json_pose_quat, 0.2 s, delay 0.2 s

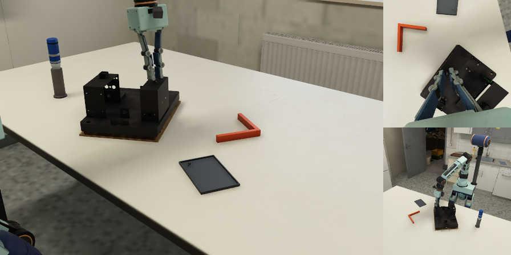R 540 -105 168, -1 -14 -99, -100 9 0, 15. Base. Camera -203 -953 514, 66 62 -42, 69 -73 0
{"arm": {"position": [0.540, -0.105, 0.168], "rotation": [0.049, 0.673, -0.736, 0.047], "gripper": 0.015}, "base": [0.000, 0.000, 0.000]}

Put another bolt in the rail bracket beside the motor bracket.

{"arm": {"position": [0.541, -0.096, 0.169], "rotation": [0.182, 0.670, -0.698, 0.177], "gripper": 0.009}}
